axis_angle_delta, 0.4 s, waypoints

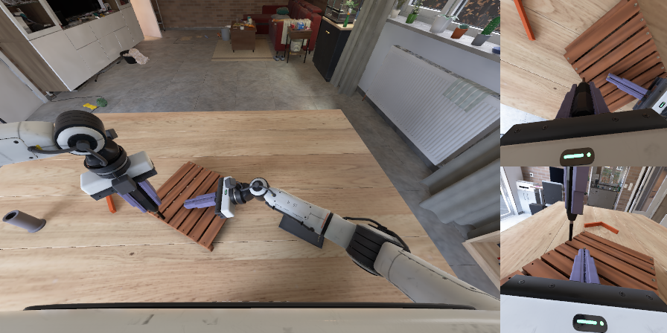R 419 211 51, -2 95 -33, 100 2 0, 2. L 375 290 137, 0 0 -100, 57 -82 0, 29. Base. Head 0 50. Camera 145 -1 579, 64 0 -77, 0 -100 0

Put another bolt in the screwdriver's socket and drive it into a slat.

right position: 0.0 -0.1 -0.7; rotation: -0.99 0.16 0.05 1.0; gripper: 0.0
left position: 0.0 0.1 -0.6; rotation: 0.63 0.53 -0.57 0.1; gripper: 0.0
